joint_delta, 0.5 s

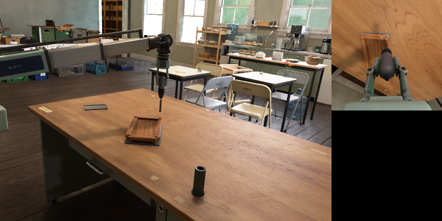R joints 16 99 218 218 0 -99 116, 901 -236 253, 0 0 -100, 75 -67 0, 34. Torso joints 610. Base. Camera -147 -1303 578, 68 66 -31, 71 -70 6

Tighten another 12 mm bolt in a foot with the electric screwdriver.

R494503503503498497506490 B500500500
